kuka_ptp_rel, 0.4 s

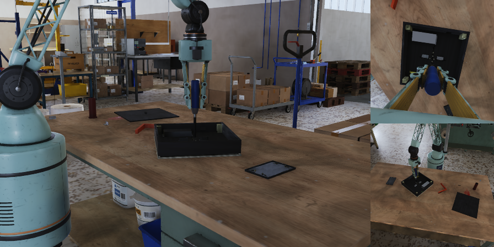R joints 60 22 118 0 39 -76, 343 -543 184, 0 -1 -100, 28 -96 1, 31. Torso joints 5. Base. Camera -1076 -732 419, 96 15 -22, 16 -99 0

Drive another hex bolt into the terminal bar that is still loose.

PTP_REL {A1 0.27, A2 0.24, A3 0.28, A4 0.02, A5 -0.49, A6 -0.28}
GRIP(0.1)
